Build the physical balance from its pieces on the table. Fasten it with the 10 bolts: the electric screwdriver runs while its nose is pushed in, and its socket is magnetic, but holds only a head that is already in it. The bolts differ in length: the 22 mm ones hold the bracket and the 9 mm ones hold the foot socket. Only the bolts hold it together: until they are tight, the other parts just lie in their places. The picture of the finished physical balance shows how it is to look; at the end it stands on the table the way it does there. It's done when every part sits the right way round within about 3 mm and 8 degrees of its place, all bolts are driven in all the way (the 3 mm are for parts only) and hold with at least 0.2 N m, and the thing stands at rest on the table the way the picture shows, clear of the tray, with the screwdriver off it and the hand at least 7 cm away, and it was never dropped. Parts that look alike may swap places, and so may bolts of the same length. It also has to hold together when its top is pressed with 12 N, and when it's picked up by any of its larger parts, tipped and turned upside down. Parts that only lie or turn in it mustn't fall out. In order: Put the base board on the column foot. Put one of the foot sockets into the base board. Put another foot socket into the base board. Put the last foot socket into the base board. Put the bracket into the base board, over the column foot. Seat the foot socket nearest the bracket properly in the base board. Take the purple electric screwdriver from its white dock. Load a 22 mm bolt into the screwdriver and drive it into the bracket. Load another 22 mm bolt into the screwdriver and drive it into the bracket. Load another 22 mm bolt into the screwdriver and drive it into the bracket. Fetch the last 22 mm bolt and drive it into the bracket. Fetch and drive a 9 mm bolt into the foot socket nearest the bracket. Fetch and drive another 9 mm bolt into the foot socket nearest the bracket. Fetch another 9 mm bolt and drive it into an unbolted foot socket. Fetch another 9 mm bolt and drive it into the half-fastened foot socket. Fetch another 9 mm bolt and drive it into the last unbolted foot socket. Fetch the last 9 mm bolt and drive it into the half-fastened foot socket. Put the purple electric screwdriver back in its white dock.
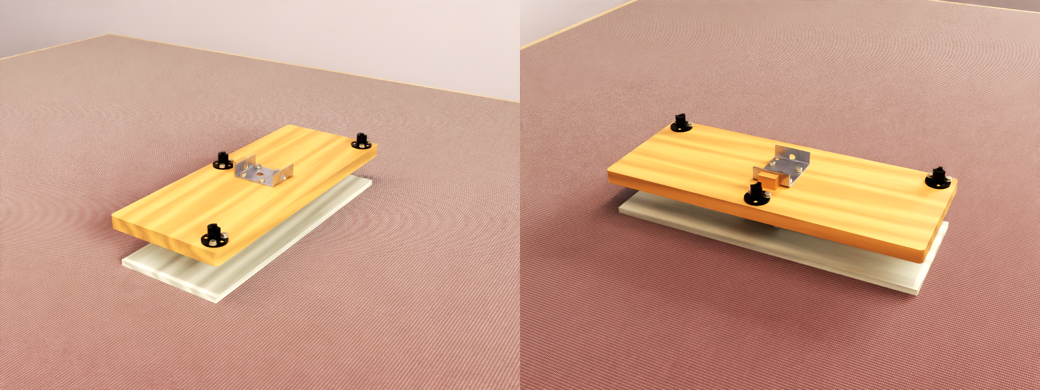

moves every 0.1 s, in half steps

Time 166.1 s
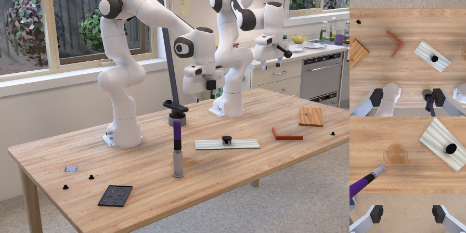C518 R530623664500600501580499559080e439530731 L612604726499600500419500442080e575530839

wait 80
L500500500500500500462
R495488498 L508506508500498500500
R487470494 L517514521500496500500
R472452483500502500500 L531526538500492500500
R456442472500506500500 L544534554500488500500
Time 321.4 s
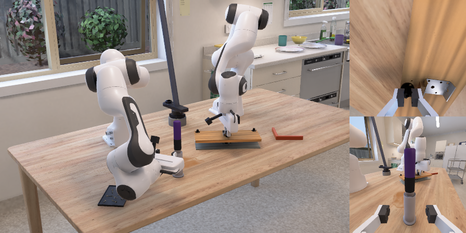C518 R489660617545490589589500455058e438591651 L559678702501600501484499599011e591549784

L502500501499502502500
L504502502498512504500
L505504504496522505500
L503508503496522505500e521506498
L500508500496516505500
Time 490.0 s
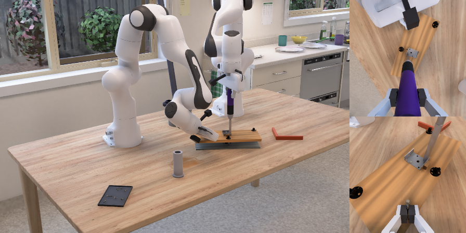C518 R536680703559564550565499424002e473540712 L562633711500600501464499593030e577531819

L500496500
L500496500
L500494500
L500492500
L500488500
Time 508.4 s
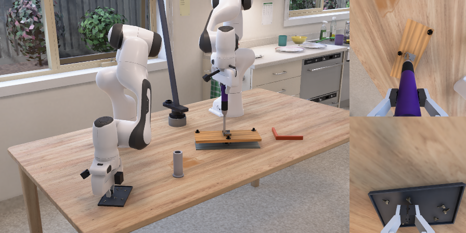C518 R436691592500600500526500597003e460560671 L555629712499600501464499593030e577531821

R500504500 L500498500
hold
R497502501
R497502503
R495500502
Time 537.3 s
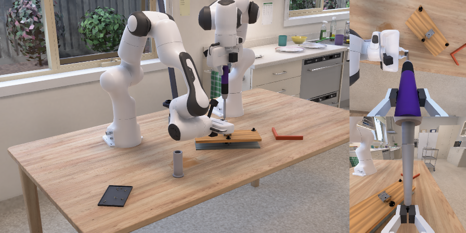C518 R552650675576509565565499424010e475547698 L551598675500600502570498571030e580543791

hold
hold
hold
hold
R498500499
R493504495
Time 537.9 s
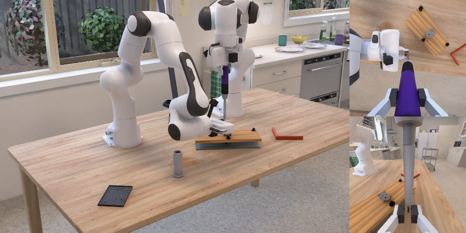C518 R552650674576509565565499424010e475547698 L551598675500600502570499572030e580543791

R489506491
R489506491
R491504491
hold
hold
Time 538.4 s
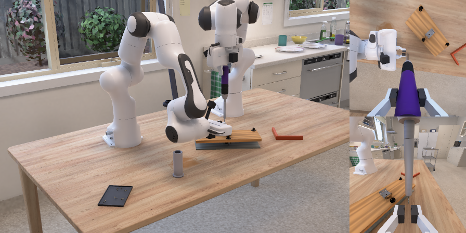C518 R549652673576509565565499424010e475548696 L551598675500600502570499572030e580543791

hold
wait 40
R495498496 L502498505500498500500
R480498485496500500500e499498502 L503500517500490500500
R464496469489498500500 L508506532500480500500
R443494451472496499500 L512520551500466500500
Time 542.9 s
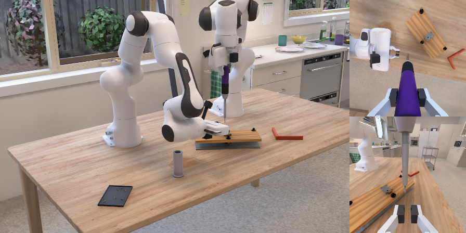C518 R544651668575513565566494425010e474547696 L552600679500600502562499579030e580541794

R429490438457494498497 L519530565500454500500
R420490434449490497500 L522538573500446500500
R418490433448488499500 L525542577500444500500
R415490430447486501500 L520542579502444501500
R417488430449484501500 L517538580503444499500
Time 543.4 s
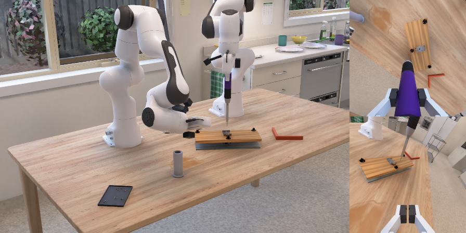C518 R523648650570540559572461442003e463541698 L557611699499600501515500599030e578533813

R416494432449480501500 L519540581503444499500
R414500431451478502500 L521540577500446500500
R414508433453476503500 L520538568500450500500
R411514434452474505500 L514534557503458499500
R412524432452472505500 L507530534503470499500
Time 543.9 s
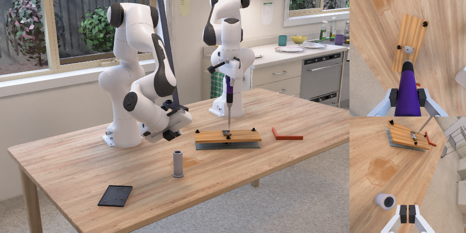C518 R500649633557566549581444481003e456538699 L562621717499600500470499595030e575530829

R414532431456472507500e506508485 L503524512502482501500
R415540434457470507500 L503522503
R419542436457466509500 L500516500
R421550436460466511500
R425554436461466513500
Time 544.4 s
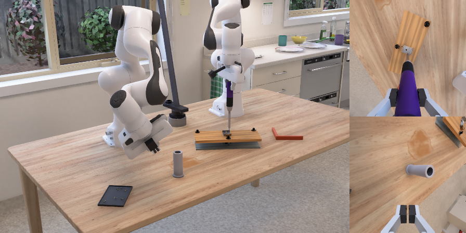C518 R478660616540585535583451526003e458542693 L562626717499600501465499594030e575530829

R425554438461464513500 L500498500
R426554439463462514500e527528468
R427554437467462516500
R429556438468460518500
R425556436469460521500
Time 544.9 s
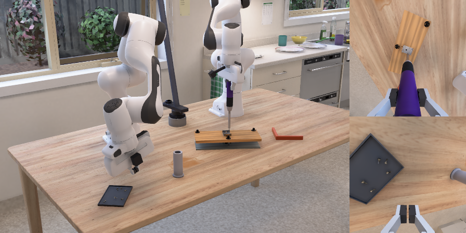C518 R458674599518597516570476567003e464550684 L562626718499600501465499594030e575530829

R426558441471460520500
R432556446474462519500
R443550457479468517500
R466542474485480513500
R483534488492490508500
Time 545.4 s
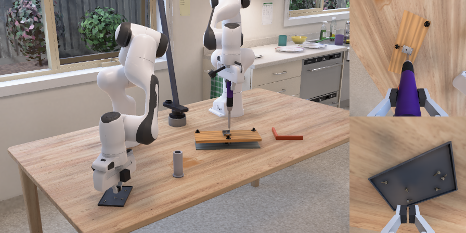C518 R444686588501600502551498586003e466560674 L562626718499600501465499594030e575530829

R499528497
R500524500
hold
hold
R502500501
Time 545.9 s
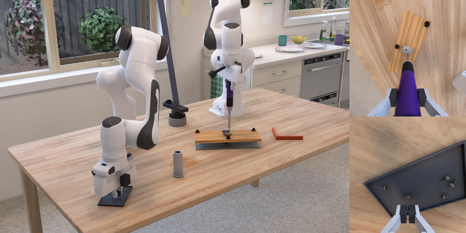C518 R444690588500600501550499586003e467563672 L562626718499600501465499594030e575530829

hold
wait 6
R500500500500496500500 L500500500
R499500502500488500500e504502502 L502506501
R499502502500478500500 L503510499
R500504504500468500500 L503508499
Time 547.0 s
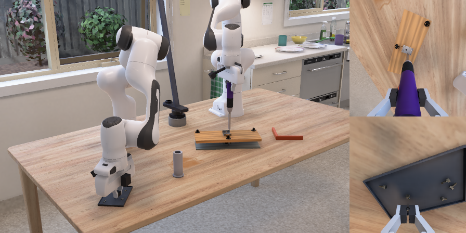C518 R444691589500600501542499591003e467563672 L562627717499600501465499594030e576530828

R498504505500460500500
R502504505498460499500 L500502500
R500504504498470499500 L500502500
R501504503500482500500 L500502500
R500502500500490500500
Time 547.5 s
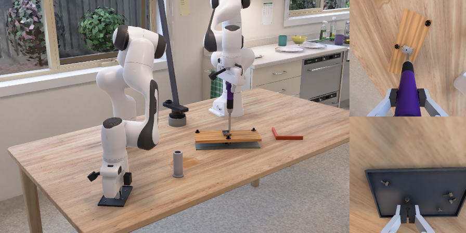C518 R444692590500600501514499599003e464562671 L562628717499600501465499594030e576530827

R500504500
hold
R497502501
hold
R496500500
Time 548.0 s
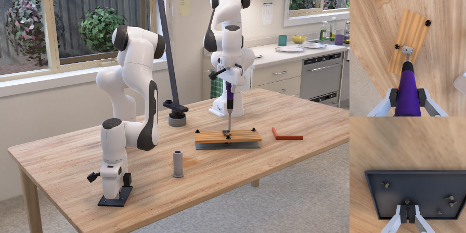C518 R443692590500600501512499599003e464562671 L562628717499600501465499594030e576530827

R496500500
R494500499
hold
R500498500
R503496499
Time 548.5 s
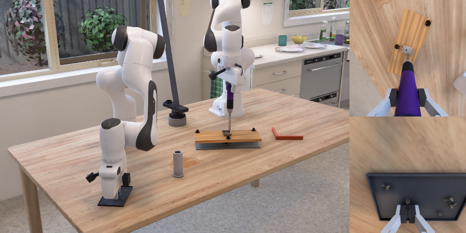C518 R443692590500600501512499599003e463562671 L562628717499600501465499594030e576530827

R504494500
R504494500500500500505
hold
hold
hold
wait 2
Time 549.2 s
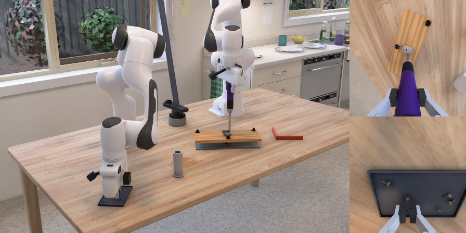C518 R443691590500600501512499599006e463561671 L562628717499600501465499594030e576530827

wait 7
R501504498
R499508497
R498508499
hold
R499502502
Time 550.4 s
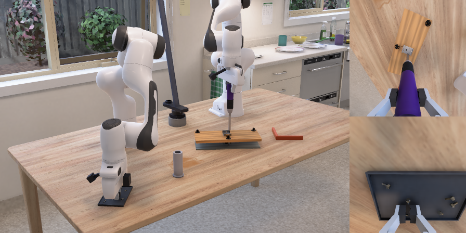C518 R443693590500600501512499599006e463562671 L562628717499600501465499594030e576530827

R499504502
R499506502
R500504500
hold
hold
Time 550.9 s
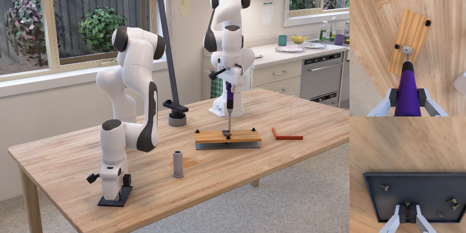C518 R443693590500600500512499599006e463563670 L562628717499600501465499594030e576530827

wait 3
R500500500500500500494
L500502500
L500506500
L500508500
L500506500
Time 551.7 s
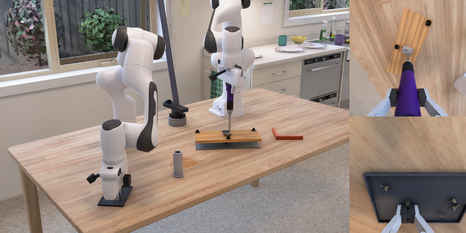C518 R443693590500600500512499599002e463563670 L562630717499600501465499594030e576530827

L500506500
L500504500
R500494500 L500504500
R500484500 L500504500
R500472500
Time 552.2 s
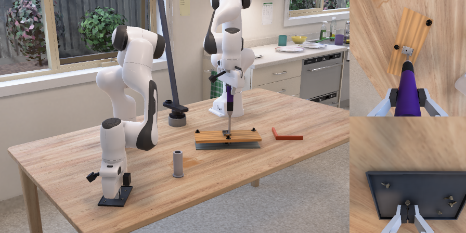C518 R443691590500600500512500599002e463562671 L562631717499600501465498594030e576530826

R502468501
R502480501
R502494501
hold
hold
hold
hold
L500502500
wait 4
R500496500 L501502503
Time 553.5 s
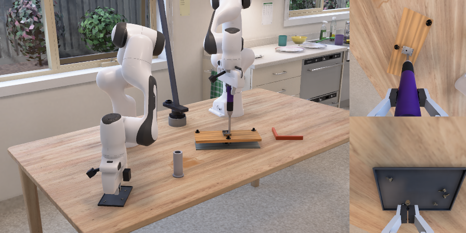C518 R443688590500600500512499599002e463559673 L562631717499600501465498594030e576530826

R502480505500504500500 L500502504
R511464516503510497500 L500502509
R529456539507524494500e506462542
R547458562512538492500 L499502502
R556460575516544489500 L500502491
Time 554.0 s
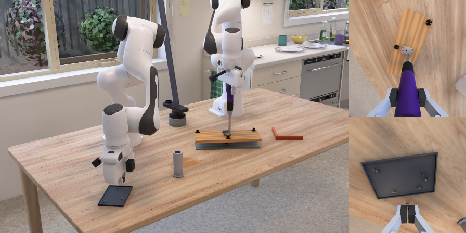C518 R449679598505600504529495596002e463551681 L563631718498600500465500594030e576530827

R560464581517546490500 L500502485503500499500
R561464584517546490500
R564462583519546491500
R562460582521546492500 L497500503
R562464582523546493500 L493500506
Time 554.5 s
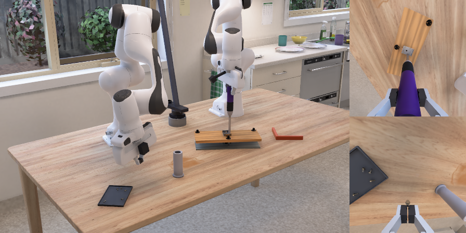C518 R465669619518597515565477572002e457539697 L562631717499600502465498594030e576530825

R562466582525546493500 L493502506
R563468585526544496500 L497502501
R565472586526544496500 L508502501
R562480587526544496500 L514500502
R562488587528542497500 L514500502
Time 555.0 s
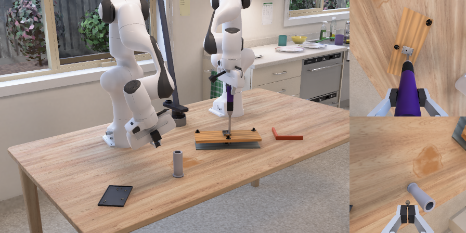C518 R482662641530592525587463532002e445533710 L563631718498600501465499594030e576530826

R564494587529542500500 L506502501
R566498588529542500500 L497502501
R566502588530540500500 L493502501
R565506586532538501500 L494504499
R563508585531538503500 L498508499
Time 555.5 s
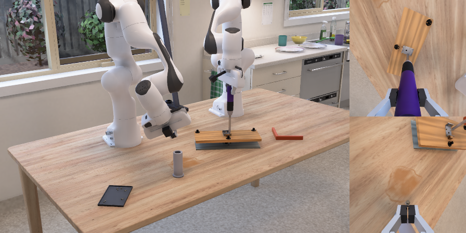C518 R499662664541584536591461486002e441531715 L563631718498600501465499594030e576530826

R563510585531538503500 L500508500
R562512587533538504500 L502508501
R562512587535536505500 L502508501
R564512587537536505500 L500508500
R566514588537534505500
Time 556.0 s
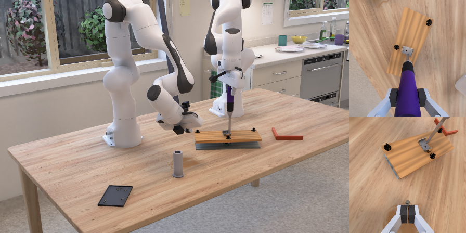C518 R515665686552574544580476446002e448531717 L563632717498600501465499594030e576530826

R562524587536532507500
R556538575534530506500
R549550561530524507500e591526501 L502508501
R537550540518514504500
R523542521 L500506500
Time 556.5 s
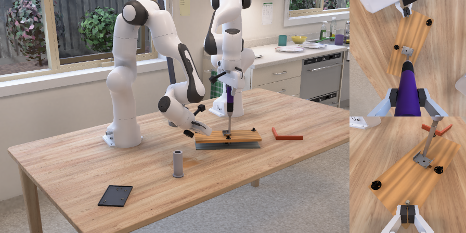C518 R529675704558564550566499425002e466536718 L563632717498600501465498594030e576530825

R512526508 L500500500
R507514503 L500496500
R504508502
R501508503
L500500500
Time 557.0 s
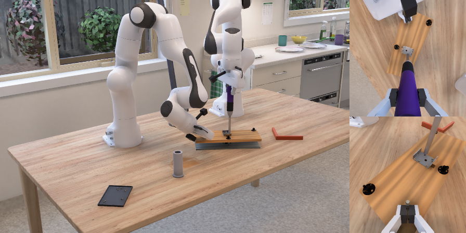C518 R531679706558564550566499425002e472539718 L563631717498600501465499594030e576530826

R500502500
hold
R500502500
hold
R500502500
R500502500
hold
R500504500
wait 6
L500502500
hold
L500506500
